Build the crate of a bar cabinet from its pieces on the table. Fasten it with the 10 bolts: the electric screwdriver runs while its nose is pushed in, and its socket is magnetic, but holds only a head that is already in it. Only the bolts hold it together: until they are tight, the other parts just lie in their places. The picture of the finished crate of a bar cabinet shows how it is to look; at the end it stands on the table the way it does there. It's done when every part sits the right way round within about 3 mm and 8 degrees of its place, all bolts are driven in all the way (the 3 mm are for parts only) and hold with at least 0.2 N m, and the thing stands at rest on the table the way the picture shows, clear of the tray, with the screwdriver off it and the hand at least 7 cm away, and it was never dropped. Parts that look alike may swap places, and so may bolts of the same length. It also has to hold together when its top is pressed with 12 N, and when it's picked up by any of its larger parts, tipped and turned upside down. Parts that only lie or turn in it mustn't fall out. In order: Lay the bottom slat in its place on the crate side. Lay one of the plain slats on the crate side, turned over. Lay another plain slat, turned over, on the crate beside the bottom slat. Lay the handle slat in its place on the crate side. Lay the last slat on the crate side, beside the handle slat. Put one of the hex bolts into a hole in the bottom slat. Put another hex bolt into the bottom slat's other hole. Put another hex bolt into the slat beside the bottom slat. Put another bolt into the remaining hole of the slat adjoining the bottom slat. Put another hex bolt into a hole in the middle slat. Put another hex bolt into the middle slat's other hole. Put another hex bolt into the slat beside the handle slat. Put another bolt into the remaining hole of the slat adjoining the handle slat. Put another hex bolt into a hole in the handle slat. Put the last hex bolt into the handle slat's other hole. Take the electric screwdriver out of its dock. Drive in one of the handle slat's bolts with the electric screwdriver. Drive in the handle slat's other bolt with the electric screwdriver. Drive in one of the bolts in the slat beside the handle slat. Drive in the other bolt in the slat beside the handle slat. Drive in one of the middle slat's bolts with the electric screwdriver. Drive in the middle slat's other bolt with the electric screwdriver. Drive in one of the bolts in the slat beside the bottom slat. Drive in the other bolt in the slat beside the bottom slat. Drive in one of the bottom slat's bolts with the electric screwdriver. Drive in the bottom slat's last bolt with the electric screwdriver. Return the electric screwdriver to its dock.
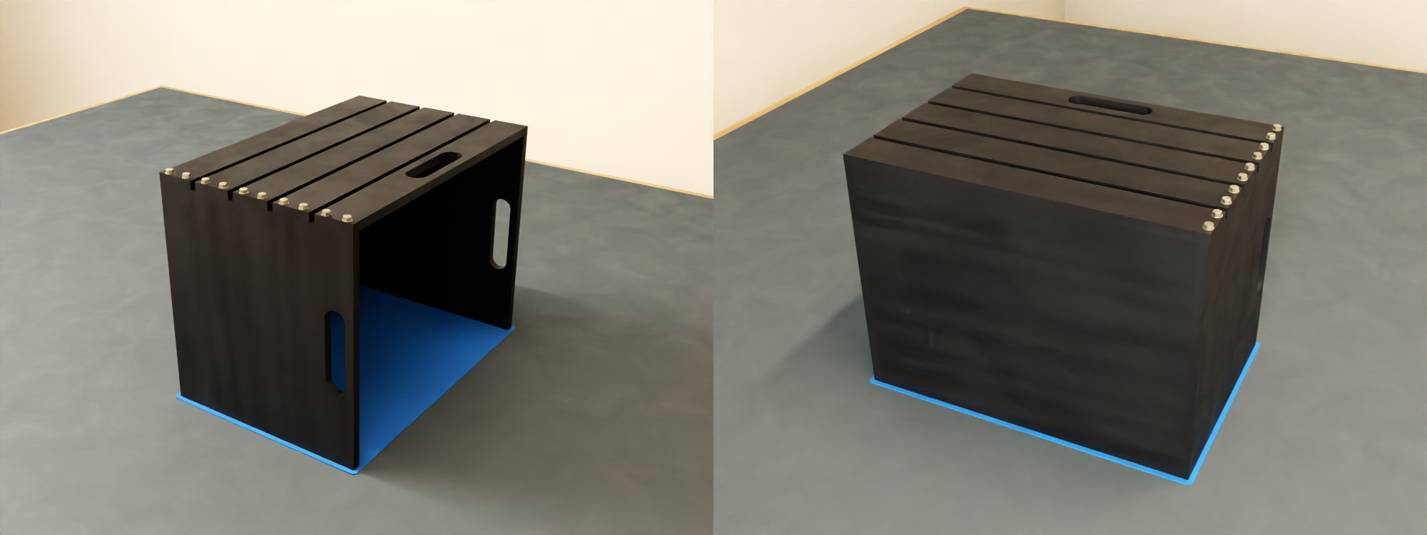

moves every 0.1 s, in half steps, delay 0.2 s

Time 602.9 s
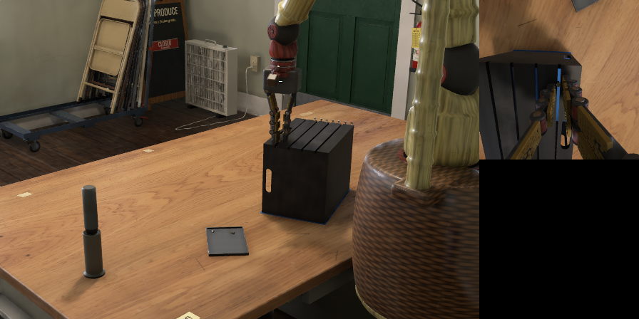C520 R529637686500600501405500531011e573486636

hold
hold
hold
hold
hold
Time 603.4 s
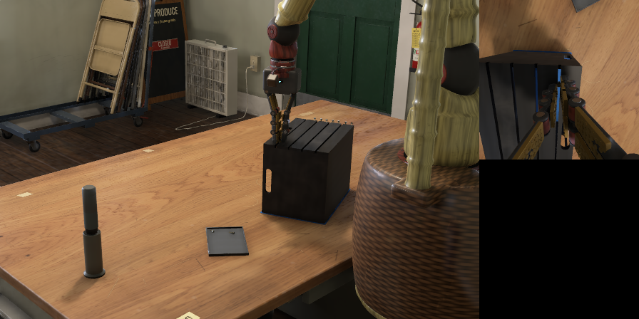C520 R529638686500600500405500531005e572486636

hold
hold
hold
R504490499
R505474497
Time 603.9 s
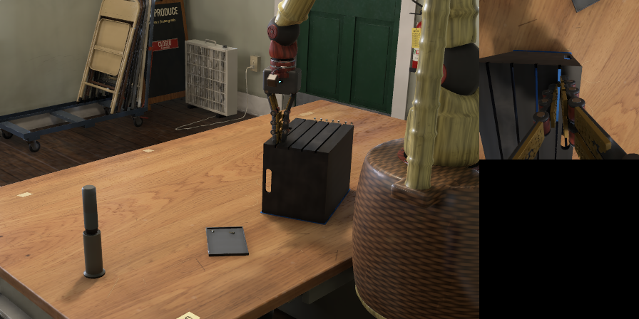C520 R529638686500600500405500531004e572486636

R503462497
R503462497
R508472512500494500500
R516484537500488500500
R529492562500482500500
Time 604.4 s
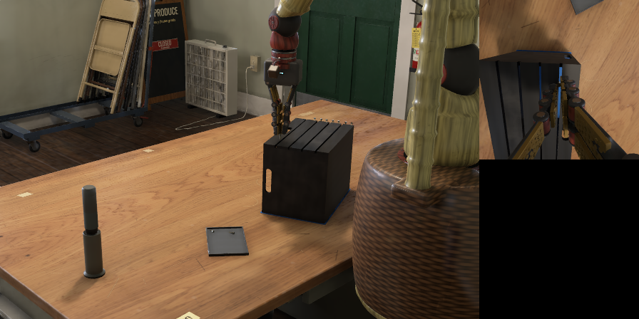C520 R530631685500600501405500530004e575483633

R536494582500476500500
R540494593500472500500
R540498593500470498500
R538500593502470498500
R540502593502468500500
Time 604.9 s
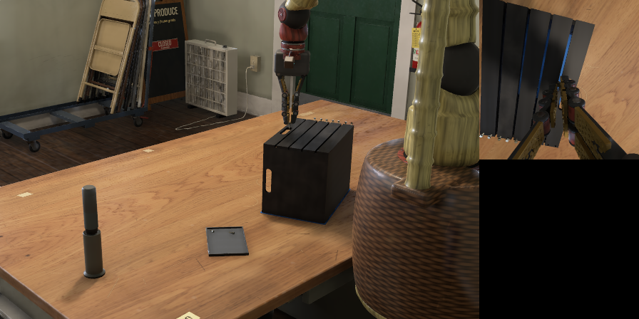C520 R537630705500600499401500510004e578485641

R542504594502468500500
R544506592502470500500
R539506581502478498500
R531504561502486498500
R521500542
